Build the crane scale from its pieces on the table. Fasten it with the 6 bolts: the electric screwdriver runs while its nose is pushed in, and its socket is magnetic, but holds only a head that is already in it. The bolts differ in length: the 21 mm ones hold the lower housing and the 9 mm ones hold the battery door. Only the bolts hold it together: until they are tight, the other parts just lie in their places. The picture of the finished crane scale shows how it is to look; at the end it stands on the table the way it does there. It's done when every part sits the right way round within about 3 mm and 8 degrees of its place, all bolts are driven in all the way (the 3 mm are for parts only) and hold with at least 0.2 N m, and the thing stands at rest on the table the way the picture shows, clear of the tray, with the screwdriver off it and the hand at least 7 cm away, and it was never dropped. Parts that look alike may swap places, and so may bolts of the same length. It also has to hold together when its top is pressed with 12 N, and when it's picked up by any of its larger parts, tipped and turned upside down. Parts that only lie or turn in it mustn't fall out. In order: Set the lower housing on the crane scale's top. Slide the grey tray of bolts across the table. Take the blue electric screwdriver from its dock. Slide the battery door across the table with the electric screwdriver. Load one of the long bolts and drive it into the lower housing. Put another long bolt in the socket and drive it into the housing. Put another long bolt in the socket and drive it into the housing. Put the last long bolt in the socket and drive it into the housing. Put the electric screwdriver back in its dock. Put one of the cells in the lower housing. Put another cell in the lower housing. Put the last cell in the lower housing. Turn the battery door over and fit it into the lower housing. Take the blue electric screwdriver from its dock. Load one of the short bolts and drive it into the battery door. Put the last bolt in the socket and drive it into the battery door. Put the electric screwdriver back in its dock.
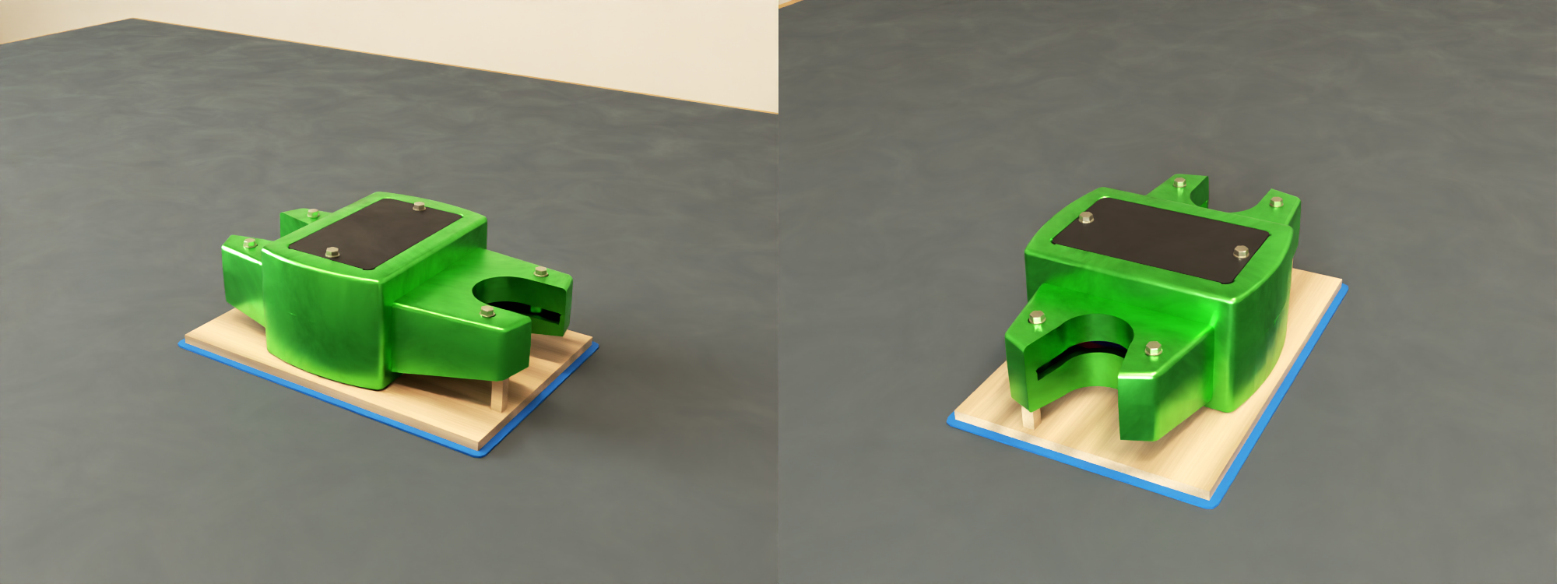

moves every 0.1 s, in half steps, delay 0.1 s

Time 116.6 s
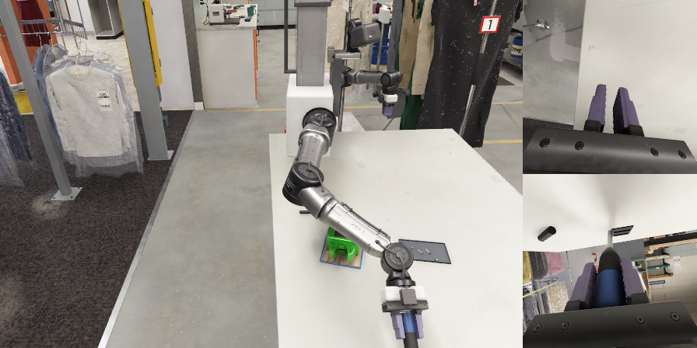C531 R580700395500555417600499500031e526651492 L656691715501600501507501400014e610661781

R502460472
R515474446496500500500
R525488430
R527494428496500500500
R523504438496500500500
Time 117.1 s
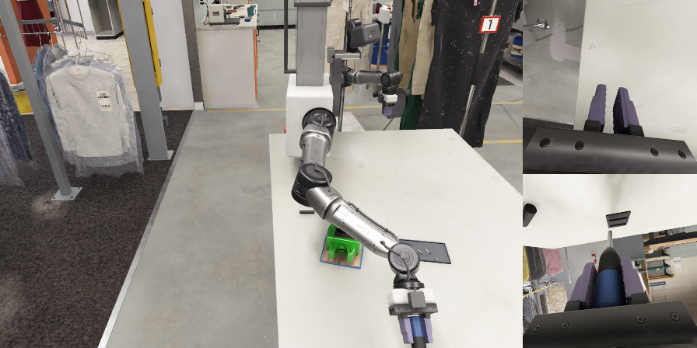C531 R582694386500557418600499500031e535652490 L656691715501600501507501400014e610661781

R517512450
R510518468496500500500
R504520486
R500516496
hold
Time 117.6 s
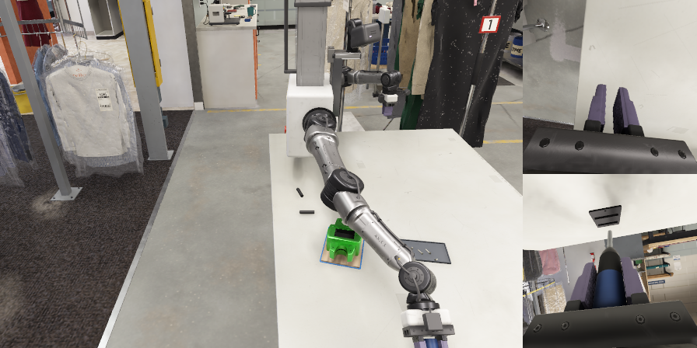C531 R586698375501555417600499500031e555656489 L656691715502600501507501400014e610661781

hold
hold
hold
R498500498498500500500
hold
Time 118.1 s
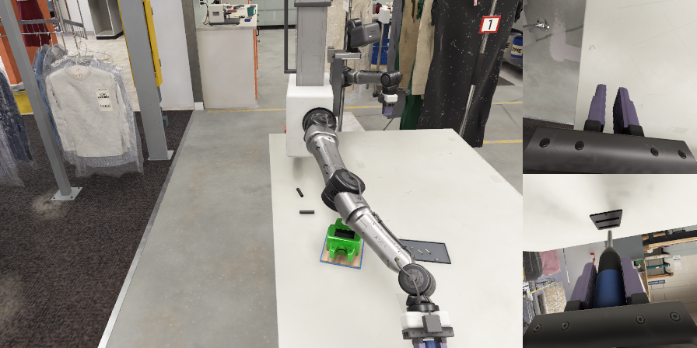C531 R586699375501555417600499500031e555657489 L656691715501600501507501400014e610661781

hold
hold
hold
R500502500
R500506500
R500508498
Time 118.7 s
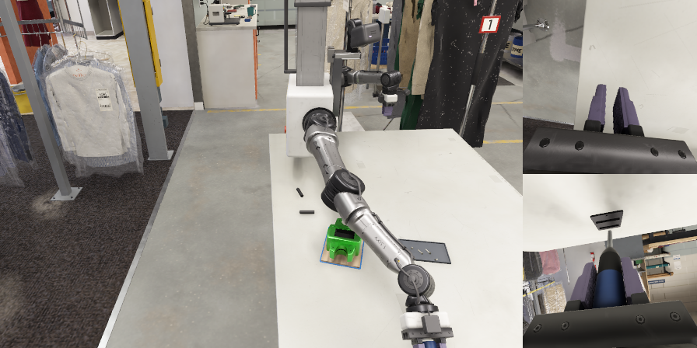C531 R586699375501555416600499500031e555657489 L656691715501600501507501400014e610661781

R502508498
R502508498
R500498500500500500500
R500496502
hold
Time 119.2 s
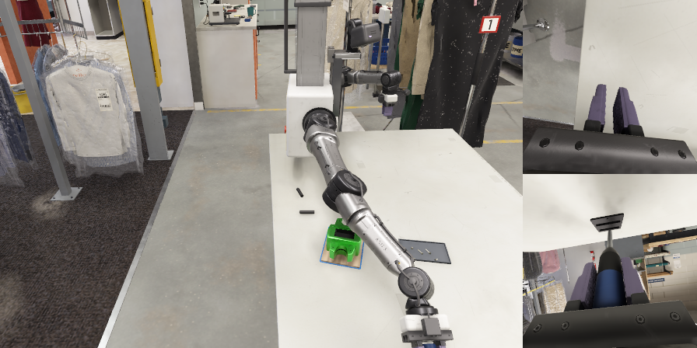C531 R586700375501554416600499500031e556658489 L656691715501600501507501400014e610661781

hold
hold
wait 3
R502500502
R502500508502500500500
R502498518
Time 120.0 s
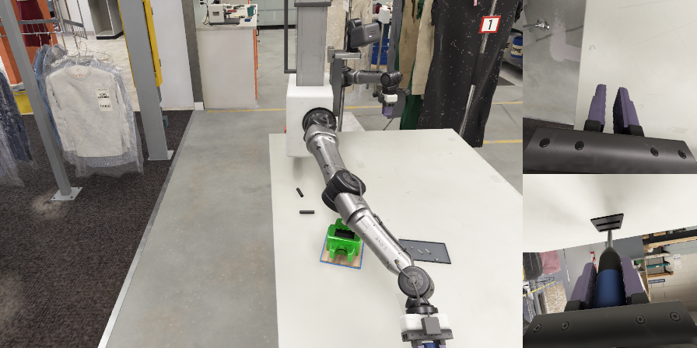C531 R586700375500554416600499500031e556657489 L656691715501600501507501400014e610661781

R502498532504498500500
R502498544508498500500
R501498550510500500500
R503500550510500500500
R503500550510500500500
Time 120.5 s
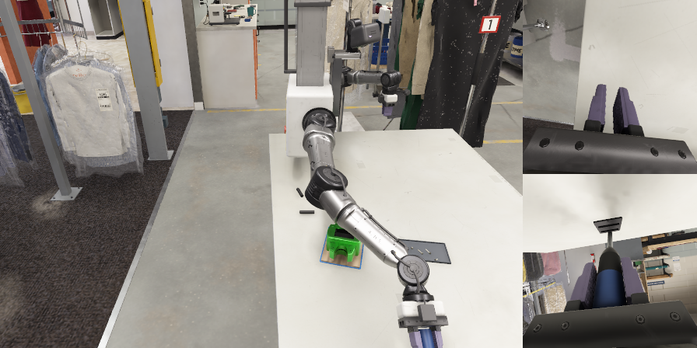C531 R587699385501556417600499500031e543653489 L656691715501600501507501400014e610661781

R503500550512500500500
R503500550512500500500
R504502544
R502504528510500500500
hold
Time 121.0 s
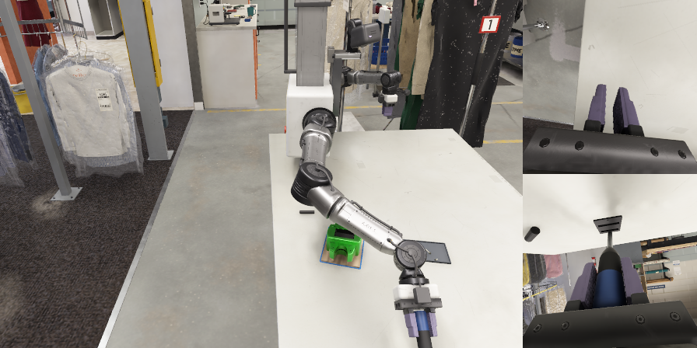C531 R588698396500559419600499500031e532651491 L656691715501600501507501400014e610661781

hold
hold
Re510476498
hold
hold
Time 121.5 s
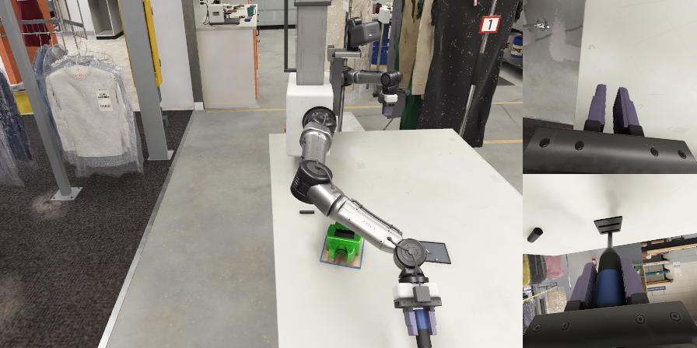C531 R588698396500560420600499500031e532649491 L656690715501600501507501400014e610660781

hold
hold
hold
hold
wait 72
R500502514
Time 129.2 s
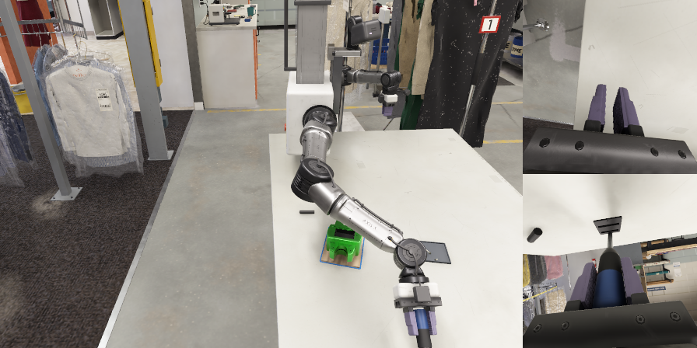C531 R588698396500560420600499500031e533647491 L656691715501600501507501400014e609659781

R502500528508500500500
R502498542512500498500
R503496548514500498500
R503498552516500500500
R503500552516498500500
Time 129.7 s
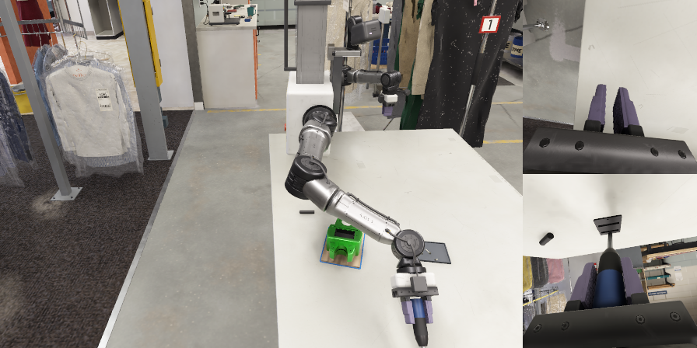C531 R588697405501564423600499500031e528646492 L656691715501600501507501400014e609659781

R503500554516498500500
R503502554518500500500
R503502554518500500500
R503502550518500500500
R502502532
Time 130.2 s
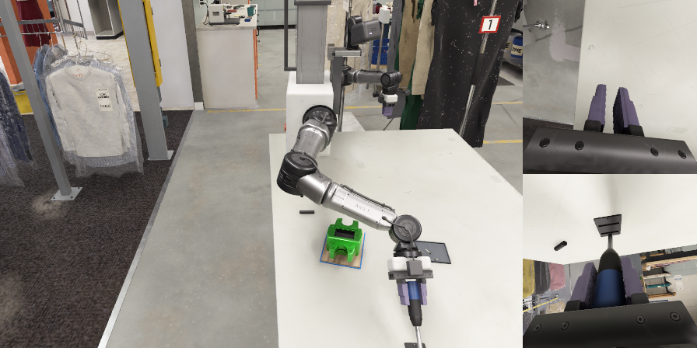C531 R589696417501570429600499500031e522643494 L656691715501600501507501400014e609659781

R502506516
hold
hold
Re518458498
hold
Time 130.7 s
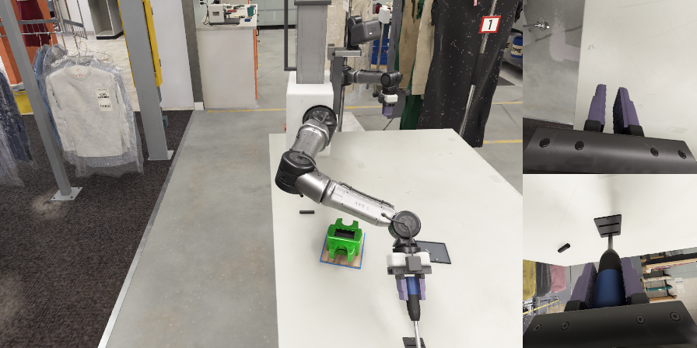C531 R589695420501572430600499500031e521642494 L656691714501600501507501400014e609659781

hold
hold
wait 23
R500506506
R502504512
R502502522510500500500
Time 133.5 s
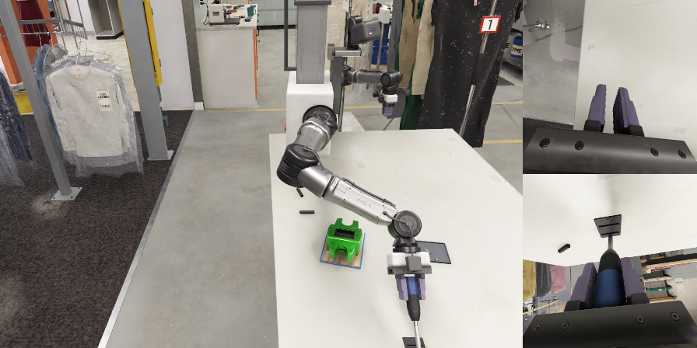C531 R589695420501572430600499500031e522637494 L656691715501600501507501400014e609659781

R502498536512500498500
R503496548516500498500
R503494552518500500500
R505494554518500500500
R505494554518500500500
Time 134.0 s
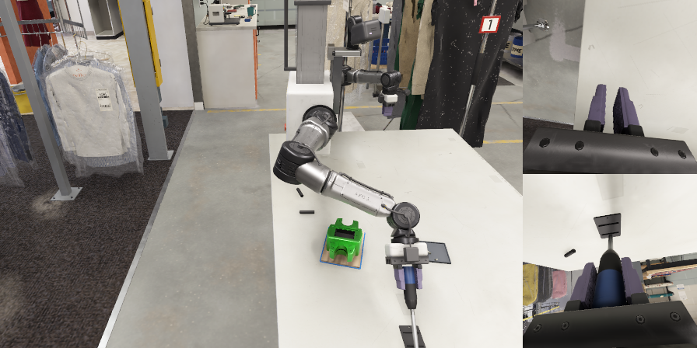C531 R590694429501577436600499500031e519635495 L656691715501600501507501400014e609659781

R503496554518500500500
R503494554518500500500
R503494554518500500500e488502504
R503496550516500500500
R504498540514500498500
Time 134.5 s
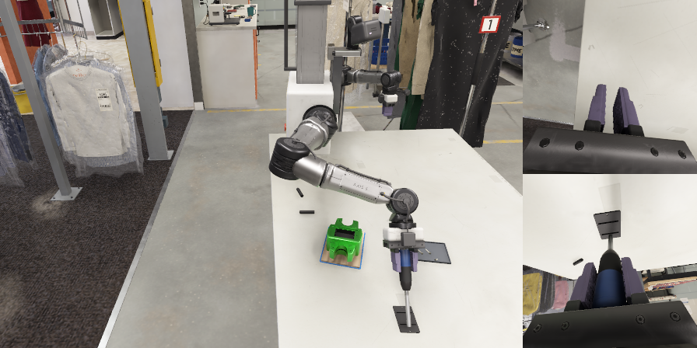C531 R591691442501584445600499500031e516633497 L656691715501600501507501400014e609659781

R502500522
R502502508508500500500
hold
hold
hold
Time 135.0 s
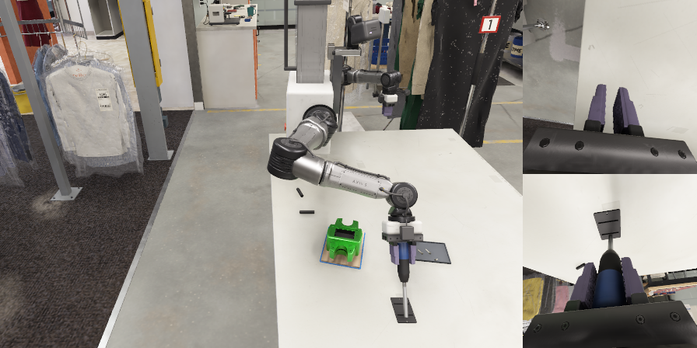C531 R591690447501586449600499499031e515633497 L656691715501600501507501400014e609659781

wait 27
R500500502
R500486500
R504468502
R510446506502502498500
R526442516504506494500
R556464535512514486500
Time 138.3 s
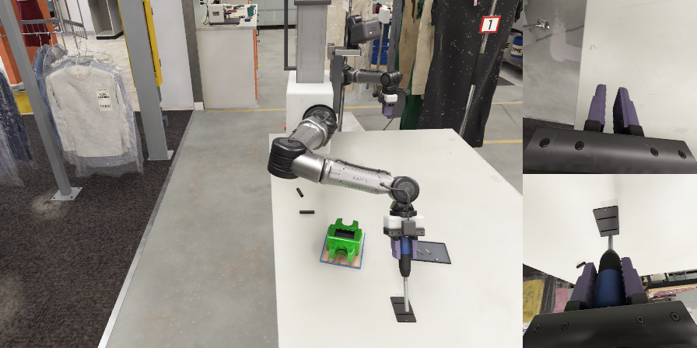C531 R592685448501587451600498499031e515632498 L656691715501600501507501400014e609659781

R581490553516518482500
R591502561518520480500
R591502561518520480500
R587498561520520480500
R585496563520520482500
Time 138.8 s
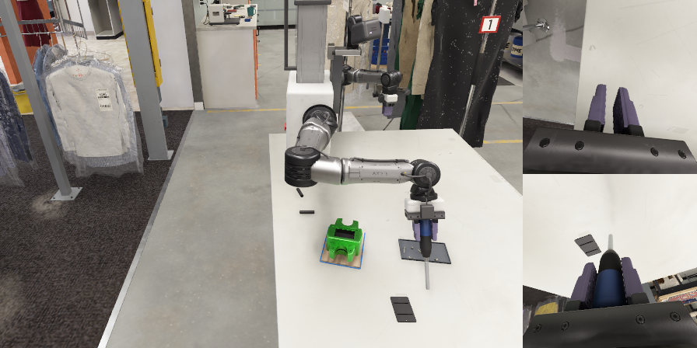C531 R612681461508593463597485482031e527638493 L656691715501600501507501400014e609659781

R583496565518520484500
R583494569518518486500
R579490571518518486500
R573486575518518488500
R569484577518518490500
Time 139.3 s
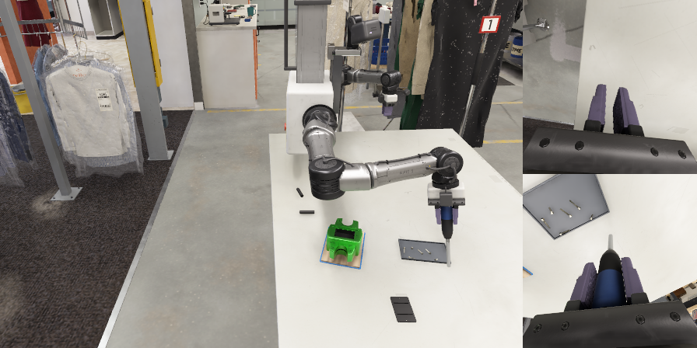C531 R633679479516596478589476462031e545646489 L656691715501600501507501400014e609659781

R569482579518518492500
R569482581518518494500
R565480583516518494500
R561480585516518494500
R557480587516516496500e576510517
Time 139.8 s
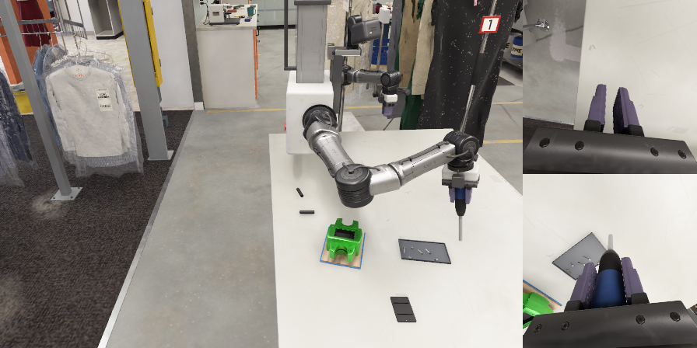C531 R651675500520597490580478444031e565653490 L656691715501600501507501400014e609659781

R553478589514516498500 Le500504500
R551476591514518498500e578506523
R547480593514518500500 Le502506500
R543476590514516500500
R541478592512516502500
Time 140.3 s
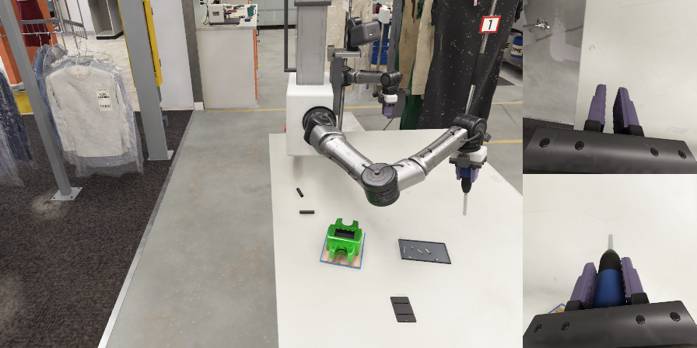C531 R665669524521598500569485429031e586656496 L656691715501600501507501400014e610660781

R537478596512516502500e568488535
R531476598510516502500
R525478598508518502500e558476537
R519482600508518504500e556470537 Le500508500
R517482602508516504500
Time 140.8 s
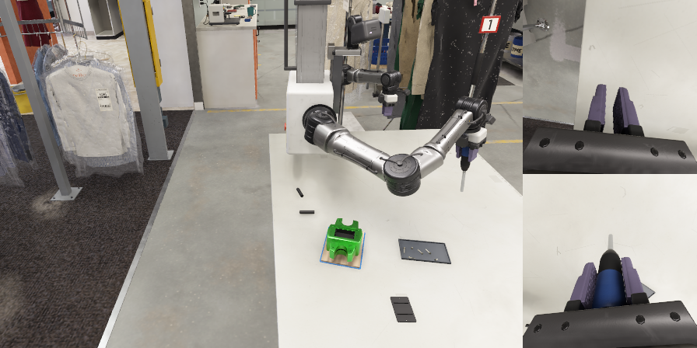C531 R674664549520598506557494418031e604653505 L656691715501600501507501400014e609657781

R513486602506516506500e554470545
R509480602506518506500e552460547 Le500498500
R505486602504518506500
R497492602502518506500e549478555
R491486604502518504500e543458554
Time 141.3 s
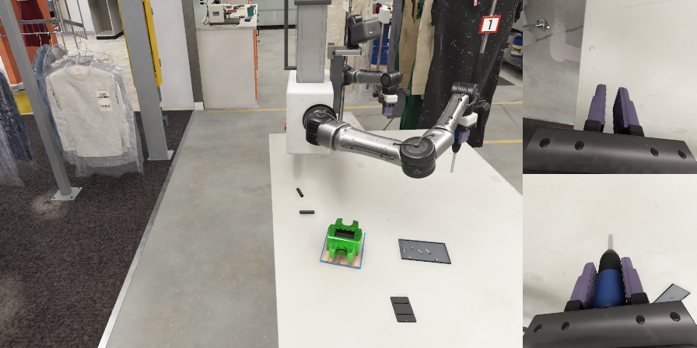C531 R677661576516598508544500410031e618645517 L656691715501600501507501400014e609659781

R487492604500518506500
R483492602498518506500
R479496600496520504500e539470564
R475498598496520504500e531454564
R473498592496518504500
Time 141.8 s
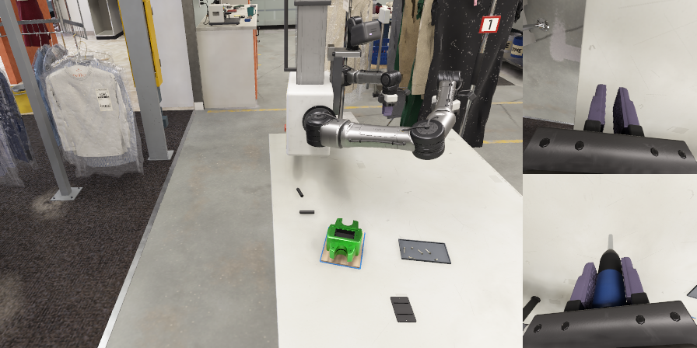C531 R673659603512599504527501404031e630637533 L656691715501600501507501400014e610660781

R479500578496514504500
R485498556498510504500
R494498528500506502500
hold
hold
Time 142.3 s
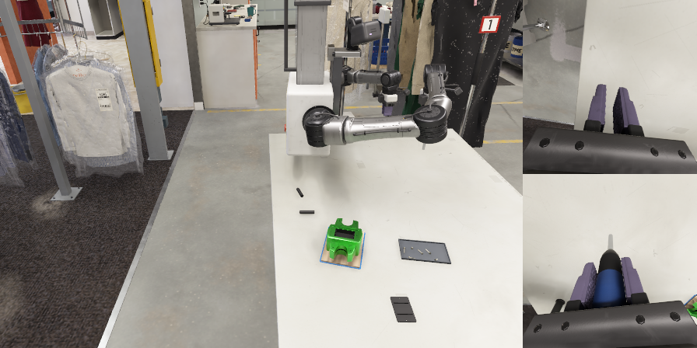C531 R668658621510600500516498401031e636631547 L656691715501600501507501400014e610660781

hold
hold
R500496500e498490498 L500496500e498490500
R500484498 L500486500e498478500
R500468498 L500470500e500466500
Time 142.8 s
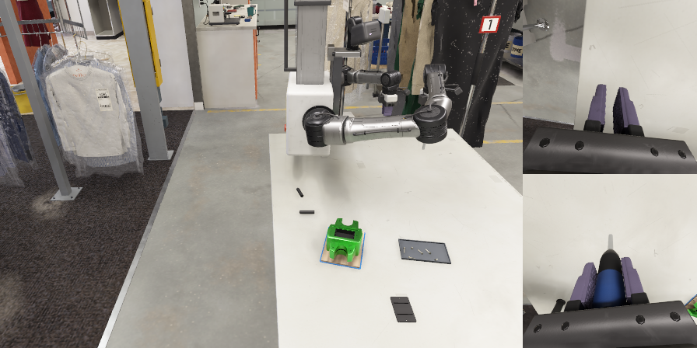C531 R668658620510600500516499401031e636631546 L656690715501600501507501400014e610659781

R502456500e500456502 L502456500e500454500
R502444502e500446502 L502444500e500446500
R500434502e502434500 L500438500e500438500
R500440500e502438498 L500442500e498440500
R500446498e504446498 L500448500e498446500
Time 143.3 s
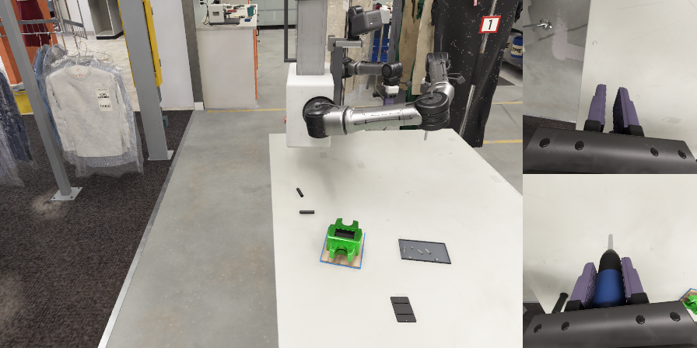C531 R668646620510600500516499401031e635618547 L656678715502600501507501400014e610647781

R500456500e504456498 L500458500e498458498
R500472500 L500472500
hold
hold
hold
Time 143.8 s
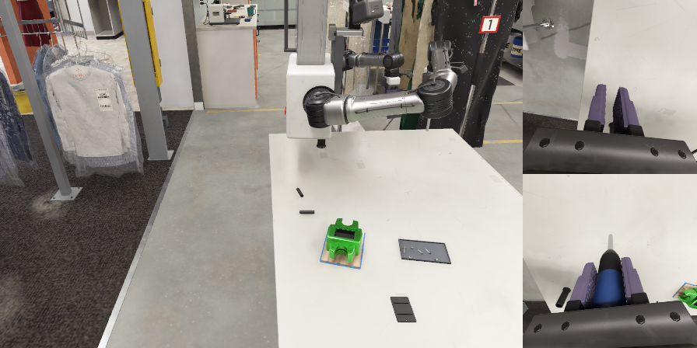C531 R668637620510600500516499401031e635609546 L656669715501600501507501400014e610638781

hold
hold
hold
B500500499
B501500495
